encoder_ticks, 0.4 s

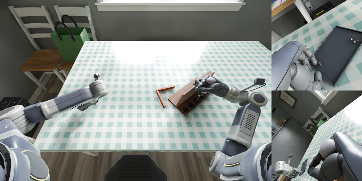R joints 67 29 -31 80 106 -97 14, 439 -275 198, -16 99 -1, 99 16 0, 0, tips 15 22 124, 21 28 115, 6 40 74, -10 38 74, -22 37 72. L joints 47 62 -100 99 33 -114 149, 444 279 10, 16 3 -99, 7 -100 -2, 7, tips 17 -31 106, 18 -63 108, 7 -43 74, -9 -40 66, -21 -39 60. Torso joints 504. Base. Head 0 53. Camera 107 -1 596, 60 0 -80, 0 -100 0
2810,2376,1699,2953,3256,941,2211,0,15,22,124,21,28,115,6,40,74,-10,38,74,-22,37,72,2581,2753,906,3175,2424,756,3739,7,17,-31,106,18,-63,108,7,-43,74,-9,-40,66,-21,-39,60,504,0,0,2048,2048,2651

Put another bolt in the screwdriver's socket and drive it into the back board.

2811,2373,1698,2952,3249,941,2205,0,23,47,117,24,12,100,7,40,70,-10,40,66,-21,39,60,2581,2752,905,3175,2423,757,3739,7,17,-31,106,17,-64,108,7,-44,73,-9,-40,65,-22,-40,59,504,0,0,2048,2048,2651
